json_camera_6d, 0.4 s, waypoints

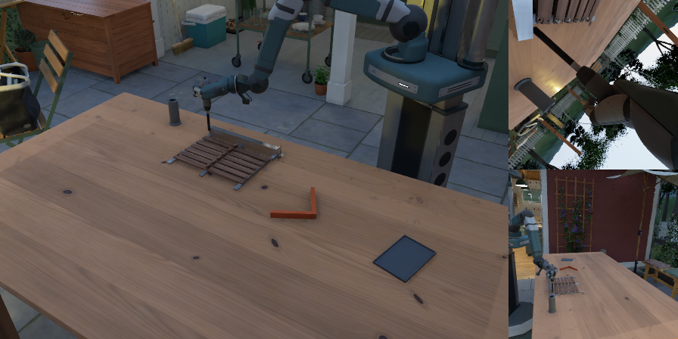R -213 -297 1708, -73 -31 61, -67 48 -56, 0, tips 35 64 102, 20 38 67, 5 36 69. Base. Camera 880, -1 -83 -55
{"arm": {"position": [-0.213, -0.297, 1.708], "rotation": [0.118, 0.821, 0.559, -0.673, 0.481, -0.563], "gripper": 0.000, "thumb": [0.035, 0.064, 0.102], "index": [0.020, 0.038, 0.067], "middle": [0.005, 0.036, 0.069]}, "base": [0.000, 0.000, 0.000]}

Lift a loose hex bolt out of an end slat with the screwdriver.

{"arm": {"position": [-0.213, -0.297, 1.707], "rotation": [0.122, 0.818, 0.563, -0.675, 0.484, -0.557], "gripper": 0.000, "thumb": [0.035, 0.066, 0.102], "index": [0.020, 0.046, 0.057], "middle": [0.006, 0.044, 0.057]}, "base": [0.000, 0.000, 0.000]}
